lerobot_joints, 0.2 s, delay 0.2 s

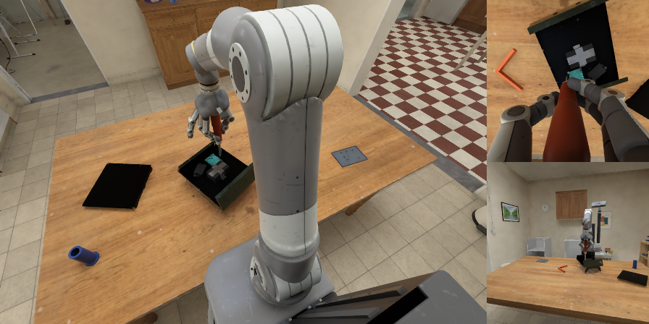R joints 4 14 2 102 -22 75 -113, 562 -22 245, 0 0 -100, -1 100 0, 18, tips 0 -23 175, 30 7 178, 0 19 177, -30 94 176. Torso joints 672. Base. Camera 9 125 775, 56 -26 -79, -42 -91 0
{"j1.pos": 4.3, "j2.pos": 14.4, "j3.pos": 2.1, "j4.pos": 102.3, "j5.pos": -21.7, "j6.pos": 74.9, "j7.pos": -113.4, "grip.pos": 12, "thumb_x.pos": 0.0, "thumb_y.pos": -22.7, "thumb_z.pos": 175.1, "index_x.pos": 30.3, "index_y.pos": 7.4, "index_z.pos": 177.6, "middle_x.pos": 0.0, "middle_y.pos": 18.8, "middle_z.pos": 177.4, "ring_x.pos": -30.3, "ring_y.pos": 94.0, "ring_z.pos": 176.0, "t1.pos": 672.1, "forward.pos": 0.0, "left.pos": 0.0, "turn_left.pos": 0.0}

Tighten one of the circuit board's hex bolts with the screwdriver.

{"j1.pos": 4.4, "j2.pos": 14.7, "j3.pos": 2.2, "j4.pos": 103.0, "j5.pos": -21.1, "j6.pos": 73.5, "j7.pos": -112.9, "grip.pos": 2, "thumb_x.pos": 0.0, "thumb_y.pos": 2.2, "thumb_z.pos": 164.0, "index_x.pos": 30.3, "index_y.pos": -6.5, "index_z.pos": 171.4, "middle_x.pos": 0.0, "middle_y.pos": -5.2, "middle_z.pos": 166.4, "ring_x.pos": -30.3, "ring_y.pos": 94.1, "ring_z.pos": 175.9, "t1.pos": 672.3, "forward.pos": 0.0, "left.pos": 0.0, "turn_left.pos": 0.0}
